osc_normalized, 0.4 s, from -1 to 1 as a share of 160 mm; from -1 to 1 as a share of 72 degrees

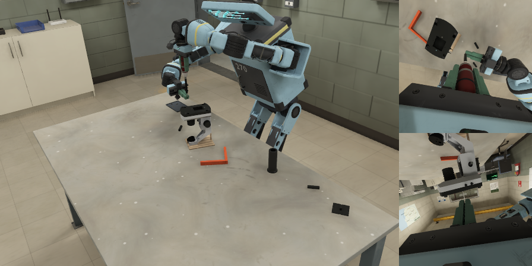R 476 -67 220, 4 98 -18, -100 4 0, 2. L 478 -56 384, 0 0 -100, 0 -100 0, 31. Base. Camera 1374 1518 983, -46 -75 -48, -83 55 -6

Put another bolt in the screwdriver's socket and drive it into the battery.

[0.000, 0.000, 0.000, 0.000, 0.000, 0.000, 1.00, 0.000, -0.002, -0.055, -0.003, 0.004, 0.000, 0.62, 0.000, 0.000, 0.000]
